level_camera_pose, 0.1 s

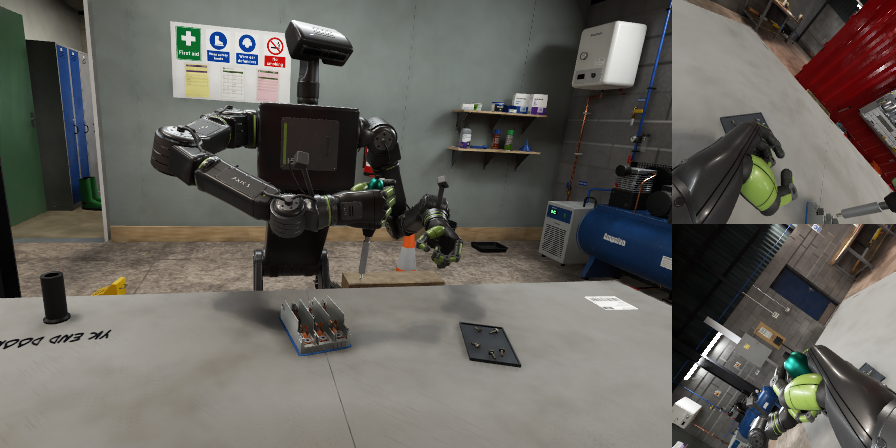R 117 135 817, 58 -12 81, 81 -5 -58, 0, tips 35 63 103, 20 37 68, 5 36 68, -9 32 65, -21 30 62. L 230 284 854, -65 28 -71, -76 -27 59, 8, tips 18 -30 107, 18 -63 108, 7 -44 74, -10 -40 66, -21 -39 59. Base. Camera 441, 2 25 97, 100 -6 0
R529534454558488581581495442000t500500500i500500500m500500500r500500500l500500500 L557571464435528429424473559008t500500500i500500500m500500500r500500500l500500500 B500500500

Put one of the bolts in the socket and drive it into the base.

R523537445558488581581499441000t499501499i500509489m500509488r498510485l498510484 L562572461447549431415468542008t500500501
